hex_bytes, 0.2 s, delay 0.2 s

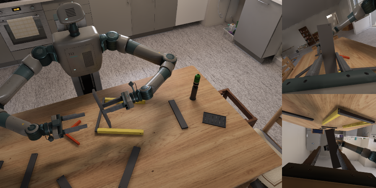R -336 921 713, 94 6 33, -33 -7 94, 70. L -227 901 781, -94 21 -28, -22 27 94, 56. Base. Camera 1114, -1 71 71, 100 2 0

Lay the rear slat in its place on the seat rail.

8D47465F68D298A9EB74B7AD8DF8536DB6A5A2EA4F800800800
